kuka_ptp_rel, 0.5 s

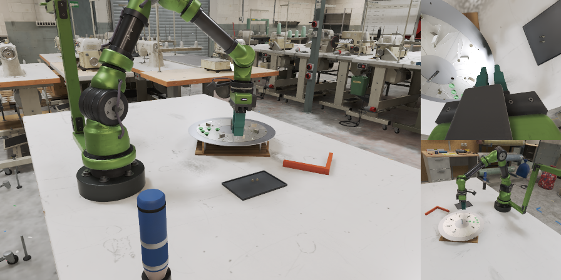R joints -19 25 -29 108 -3 63 -7, 384 -36 95, -6 -1 -100, -45 -89 3, 17. Camera -172 -743 401, 51 79 -35, 84 -54 1

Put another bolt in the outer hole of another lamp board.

PTP_REL {A1 15.02, A2 3.22, A3 -0.22, A4 2.05, A5 6.20, A6 -7.54, A7 -12.84}
